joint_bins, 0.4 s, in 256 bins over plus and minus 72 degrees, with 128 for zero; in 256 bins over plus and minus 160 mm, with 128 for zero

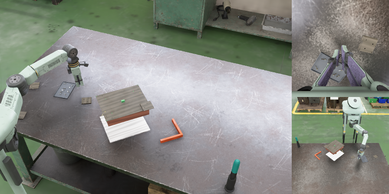R joints -33 92 88 56 86 90 24, 896 43 64, 2 -8 -100, -74 -68 4, 6. Torso joints 614. Base. Camera -396 -983 1448, 66 29 -69, 39 -92 -1

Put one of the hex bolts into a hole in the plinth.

113 125 111 158 119 124 114 11 130 128 128 128
